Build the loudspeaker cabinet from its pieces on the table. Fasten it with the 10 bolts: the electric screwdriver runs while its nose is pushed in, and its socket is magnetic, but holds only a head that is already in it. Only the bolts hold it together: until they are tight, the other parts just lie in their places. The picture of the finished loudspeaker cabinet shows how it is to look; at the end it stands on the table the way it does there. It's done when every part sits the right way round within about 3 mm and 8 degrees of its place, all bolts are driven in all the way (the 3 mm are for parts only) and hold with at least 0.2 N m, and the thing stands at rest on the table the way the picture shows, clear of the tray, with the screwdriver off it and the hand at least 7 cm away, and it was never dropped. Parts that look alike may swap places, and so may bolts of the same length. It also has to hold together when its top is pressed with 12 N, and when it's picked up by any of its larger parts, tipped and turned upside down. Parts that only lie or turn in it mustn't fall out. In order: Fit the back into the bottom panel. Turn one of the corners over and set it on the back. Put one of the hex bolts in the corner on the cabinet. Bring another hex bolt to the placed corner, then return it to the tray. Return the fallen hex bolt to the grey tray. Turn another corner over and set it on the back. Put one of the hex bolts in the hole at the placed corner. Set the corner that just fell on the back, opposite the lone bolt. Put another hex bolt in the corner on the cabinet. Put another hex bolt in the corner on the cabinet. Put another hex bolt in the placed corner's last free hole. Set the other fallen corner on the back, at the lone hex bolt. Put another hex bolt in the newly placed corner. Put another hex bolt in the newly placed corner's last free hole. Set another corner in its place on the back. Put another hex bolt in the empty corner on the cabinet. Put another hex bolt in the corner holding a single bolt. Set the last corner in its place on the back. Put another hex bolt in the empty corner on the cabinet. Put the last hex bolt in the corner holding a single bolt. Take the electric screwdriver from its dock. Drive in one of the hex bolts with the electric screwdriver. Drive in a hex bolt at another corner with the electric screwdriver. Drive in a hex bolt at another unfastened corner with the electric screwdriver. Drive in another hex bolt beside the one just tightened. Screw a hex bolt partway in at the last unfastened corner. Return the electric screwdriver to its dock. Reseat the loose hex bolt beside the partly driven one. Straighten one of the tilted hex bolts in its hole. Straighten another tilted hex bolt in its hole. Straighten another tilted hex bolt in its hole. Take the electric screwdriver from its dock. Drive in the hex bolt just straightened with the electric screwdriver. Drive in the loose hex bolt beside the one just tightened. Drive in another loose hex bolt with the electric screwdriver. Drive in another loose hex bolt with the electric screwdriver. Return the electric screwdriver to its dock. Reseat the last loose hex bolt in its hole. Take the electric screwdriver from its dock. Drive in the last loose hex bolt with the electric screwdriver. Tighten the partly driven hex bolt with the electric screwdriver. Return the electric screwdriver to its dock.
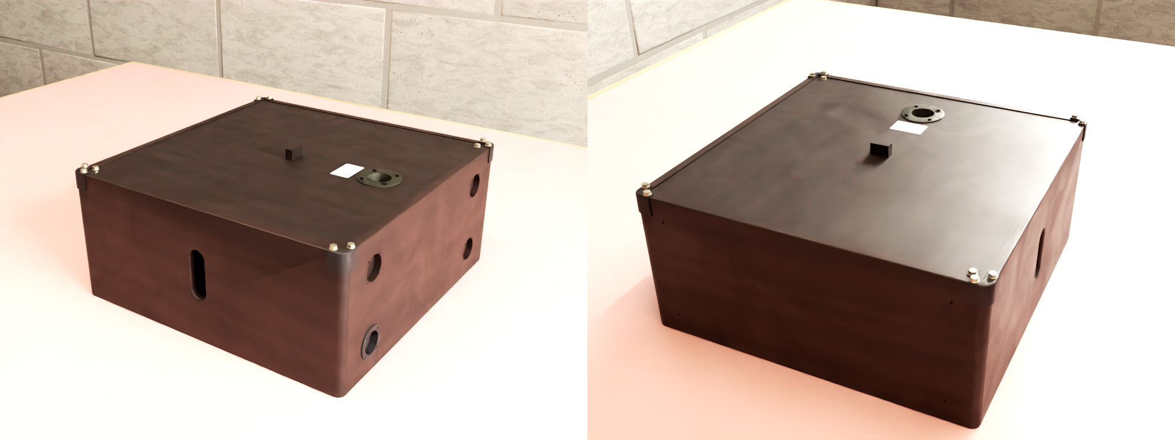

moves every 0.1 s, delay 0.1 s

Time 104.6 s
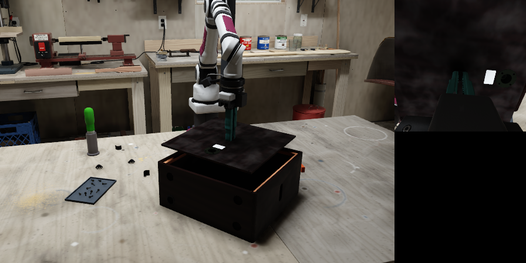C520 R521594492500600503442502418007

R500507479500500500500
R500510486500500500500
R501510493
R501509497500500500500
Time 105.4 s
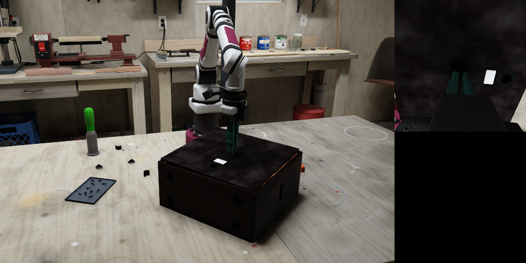C520 R522601483499600504442503418007

R501499496
R501499497
R501500497
R501502497499500500500
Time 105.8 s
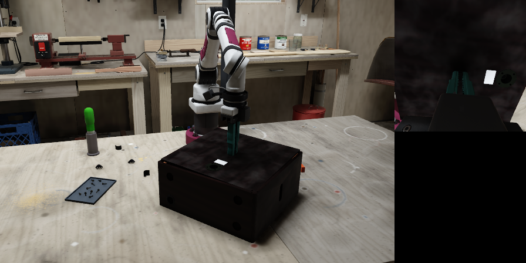C520 R522601482499600505442504418007

R501503498498500500500
R500502498498500499500
R500502499498500499500
R500502499
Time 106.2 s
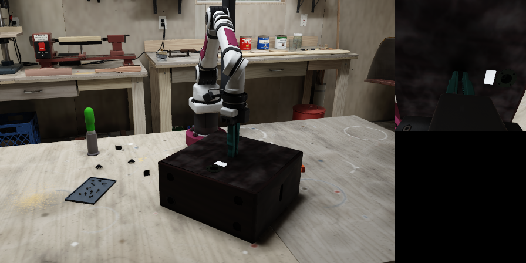C520 R522602482500600503442502418007

R500502499498500500500
R500501500
R500501500
R500502500
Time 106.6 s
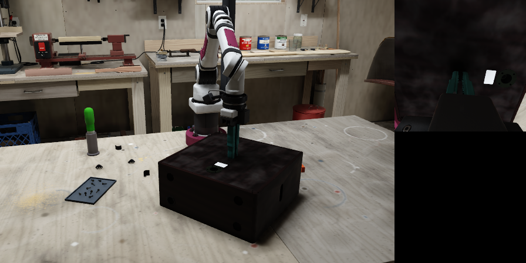C520 R522603482500600501442501418007

R500502501
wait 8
R500503501500500500519
hold
hold
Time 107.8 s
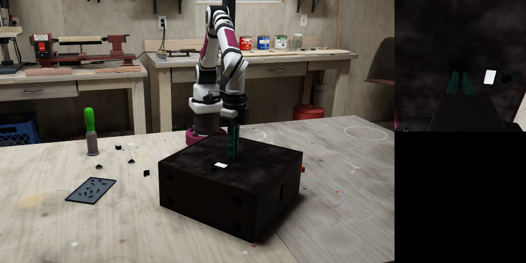C520 R522603482500600500442500418011

hold
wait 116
R499500500
R499497501
R500489501
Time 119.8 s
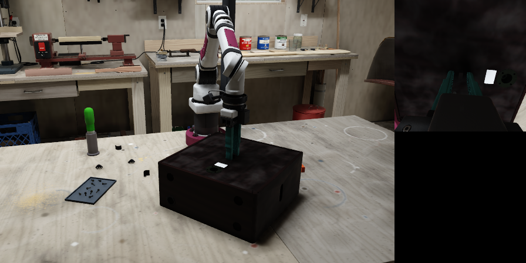C520 R522603482500600500442500418026

R500482501
R497478501
R492478502501500502505
R480483506501501505500
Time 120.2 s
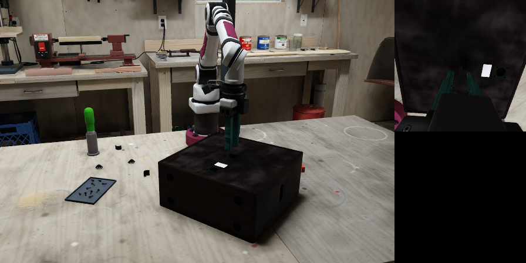C520 R521595483500600500442500418026

R467490511502502507504
R456496516503503510500
R448498519504503512500
R448502522506503512500
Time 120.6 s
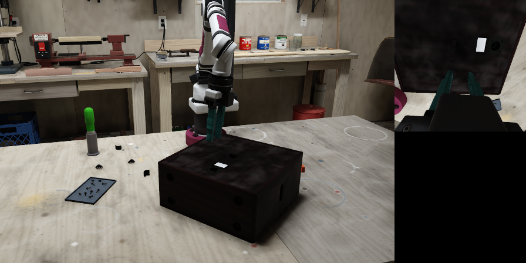C520 R506591488488599503440495420030

R451506524507503512500
R454510525507503512500
R455514527508503511504
R456518527509503510500
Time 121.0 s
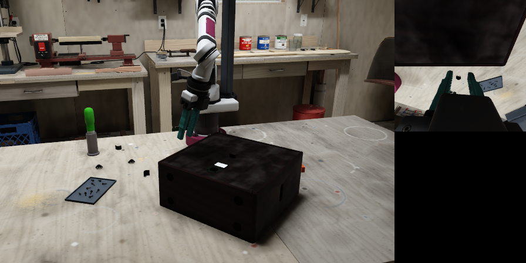C520 R485594498473595513437493422030

R456521526510504509500
R460526524509504508500
R465531522509503507500
R470537519508502506500
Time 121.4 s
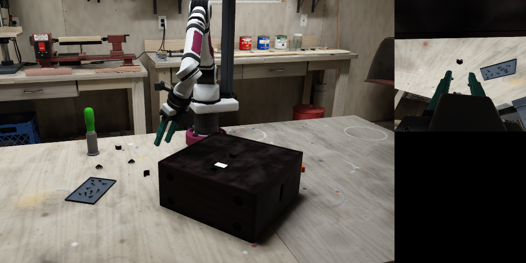C520 R467604509464589527434496425034

R475541517508502505503
R480542514506502504500
R485542513505502503500
R490535510503501502494
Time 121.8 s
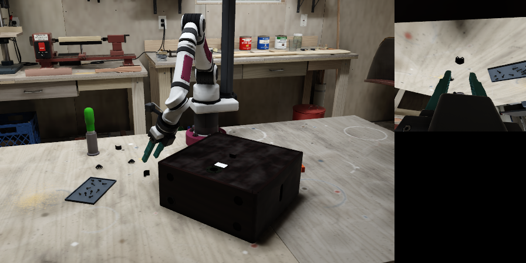C520 R457622516460583538431500427037

R494524506501500501500
R497513503
R499505501500500500500
hold
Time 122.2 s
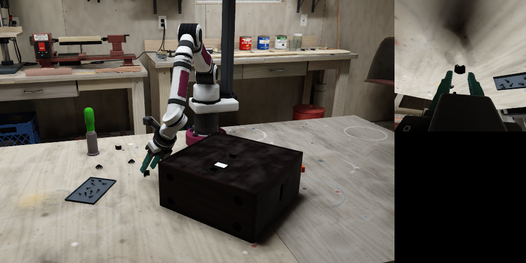C520 R454631518459582540431500428031

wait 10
R500502501
R499504502
R498507503500501500500
R499510503
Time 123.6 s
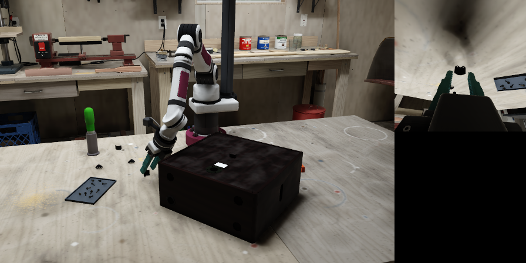C520 R454632518459582540431500428031

R499509502
R499506500
R500504500
hold
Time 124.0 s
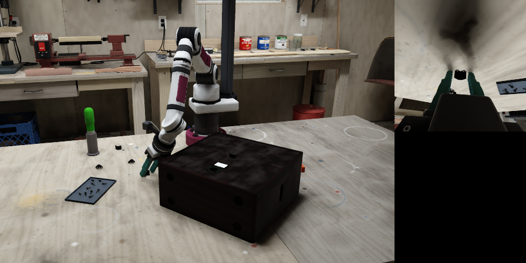C520 R454635519459582540430500428031

R500501500
R500501500
hold
hold
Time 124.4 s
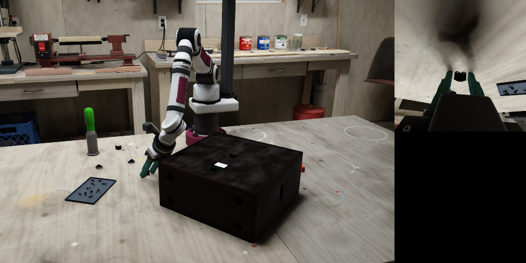C520 R454636519459582540430500428031

hold
hold
hold
R500500500500500500469
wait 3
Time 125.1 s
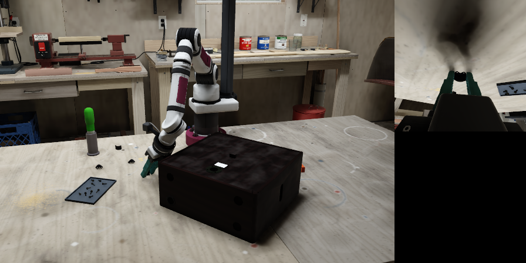C520 R454636519459582540430500428024

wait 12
R500497500
R500494500
R500489500
R499484500500501501500
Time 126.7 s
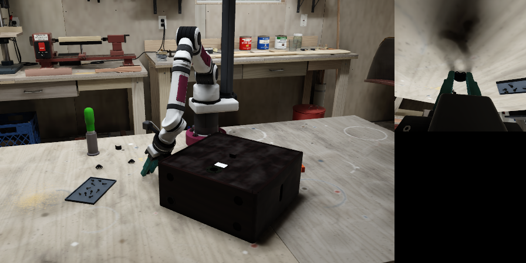C520 R454634519459582540430500428024

R497483500497505504500
R494486501493510507500
R490491501489516511500
R487494502485521515500
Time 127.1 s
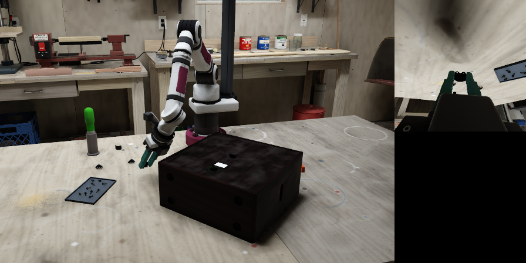C520 R452628519457582538423489437024

R486498502481523517500
R486500503479525518500
R485500503478526517500
R484500502478525517500
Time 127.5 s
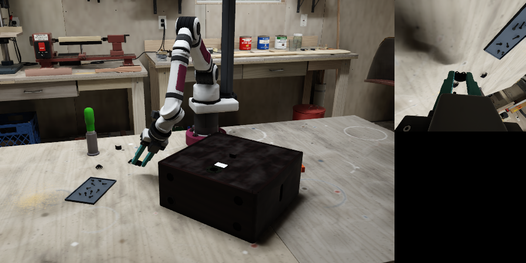C520 R446627520449580532414456475024

R483501502477525516500
R483501502476525516500
R484502503476524516500
R485503504475524515500
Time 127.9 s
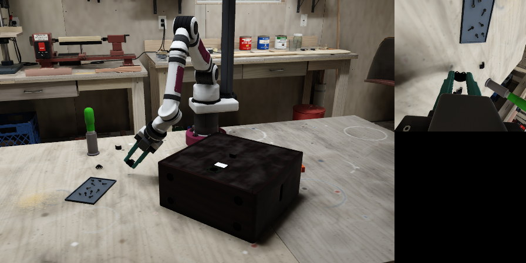C520 R438627521441577525427436525024

R485504504474524514500
R484504503474524514500
R484505503473523514500
R484505503472522514500
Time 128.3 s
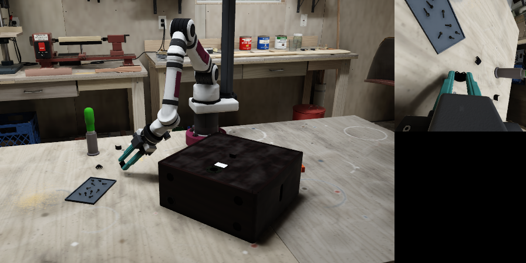C520 R431629523433572519458442570024

R484505504471522513500
R485505504471521512500
R486506504473519511500
R487505504475517510500
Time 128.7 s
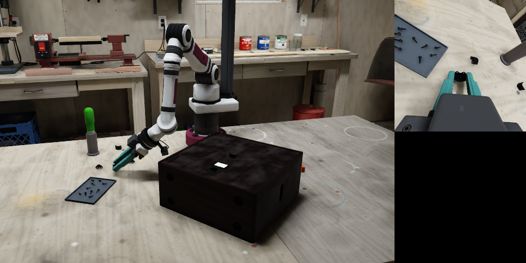C520 R424631524425565513494474596024

R491503503480513507500
R494502501487508505500
R497501501494504503500
hold
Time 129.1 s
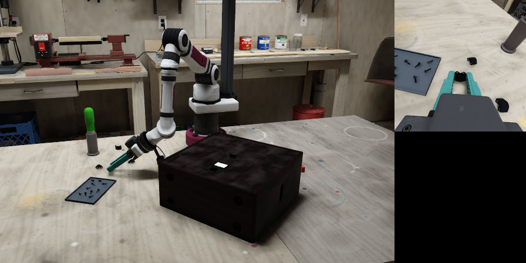C520 R420633526421560510512499599024

hold
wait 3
R500502499
R500503499
R500504500
